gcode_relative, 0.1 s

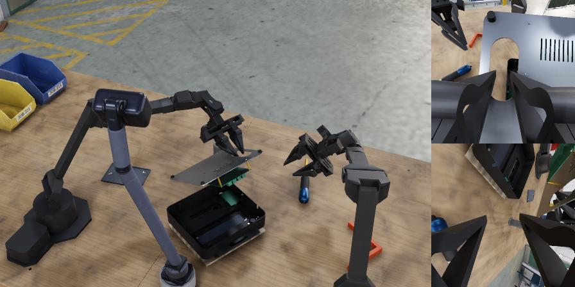R 420 -182 166, -21 75 -63, -15 61 78, 46. L 373 -23 208, -36 -75 -56, -90 44 -1, 20. Camera -810 -521 1282, 70 34 -63, 42 -91 -2

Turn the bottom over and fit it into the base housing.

T1 G91 G1 X13.3 Y-6.1 Z-16.2 A-8.3 B-4.4 C-0.3 S46.2
T2 G91 G1 X-12.5 Y-5.6 Z-9.3 A4.4 B-2.3 C-0.7 S24.8
